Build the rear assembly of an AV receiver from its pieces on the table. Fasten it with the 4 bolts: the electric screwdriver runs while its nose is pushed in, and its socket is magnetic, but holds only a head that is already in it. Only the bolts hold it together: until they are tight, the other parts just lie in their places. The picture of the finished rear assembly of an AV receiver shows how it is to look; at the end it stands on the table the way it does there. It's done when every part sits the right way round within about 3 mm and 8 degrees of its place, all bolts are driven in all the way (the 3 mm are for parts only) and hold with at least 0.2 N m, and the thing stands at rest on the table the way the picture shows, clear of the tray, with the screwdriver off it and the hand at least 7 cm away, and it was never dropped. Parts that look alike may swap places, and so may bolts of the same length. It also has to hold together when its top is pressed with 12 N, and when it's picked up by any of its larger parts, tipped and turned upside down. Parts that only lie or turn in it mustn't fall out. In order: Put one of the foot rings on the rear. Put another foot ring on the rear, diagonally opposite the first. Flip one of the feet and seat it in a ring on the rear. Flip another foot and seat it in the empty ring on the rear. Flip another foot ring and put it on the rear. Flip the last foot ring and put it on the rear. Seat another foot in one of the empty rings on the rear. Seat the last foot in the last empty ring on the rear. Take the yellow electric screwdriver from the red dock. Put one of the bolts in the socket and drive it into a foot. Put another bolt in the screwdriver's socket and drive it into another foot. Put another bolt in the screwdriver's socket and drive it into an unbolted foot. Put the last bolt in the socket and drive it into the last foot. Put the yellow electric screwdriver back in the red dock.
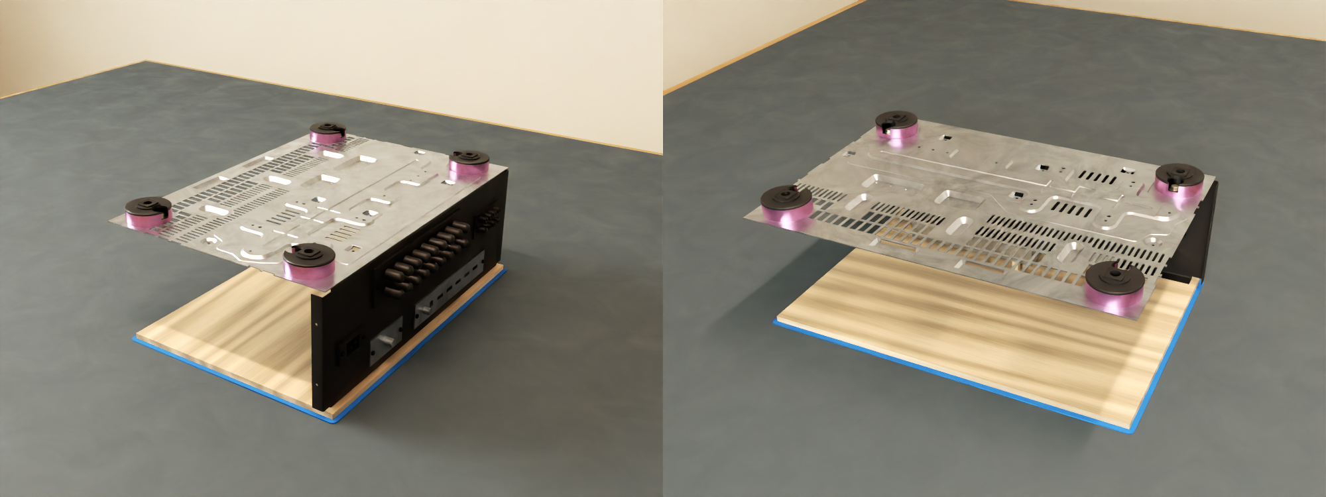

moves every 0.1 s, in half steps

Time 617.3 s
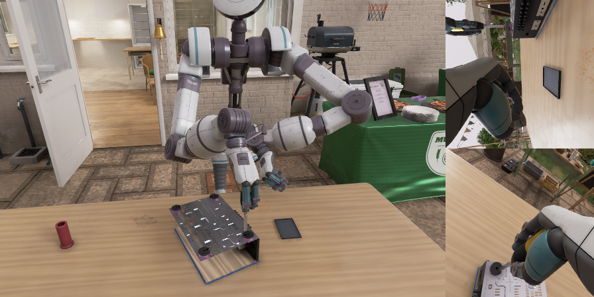C525 R518631440501600506513506401023t521534652i534577654m508580654e452633541 L565664510575552459541513590000t525449632i528434634m508445584e638589544

R520476524504484499500 L498498512491500484500e497554530
R534466538506476499500 L496500513491500484500e506576556
R544462552508468499500 L500500514491500484500e515592578
R552460564508464499500e497484483 L502500513491500484500e511584577
R555466569510462500500e482476476 L502500513491500482500e503566562
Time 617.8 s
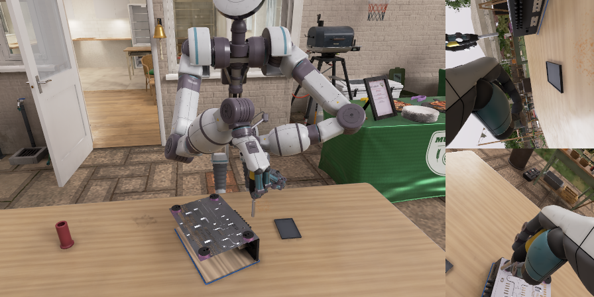C525 R527624451500599511535510407023t521534652i534577654m508580654e453631538 L565664513581539456542514590000t525449632i528434634m508445584e640607557

R557468569510460500500 L500498510489500482500e497552550
R555476571510460500500 L498500512491500484500e496548546
R560482574510460500500e511486484 L500502512491500484500e495544542
R561482572510462502500e497474473 L500498512491500484500e494536535
R540486548508474501500 L498498510494502489500
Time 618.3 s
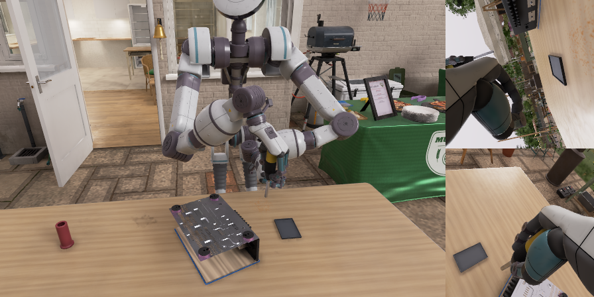C525 R541618469494598516564517425023t521534652i534577654m508580654e452626533 L565662516586524455543515589000t525449632i528434634m508445584e638619568

R517496521
Rt502532488 L500500500498502498500
R498498498 L500500498
hold
hold
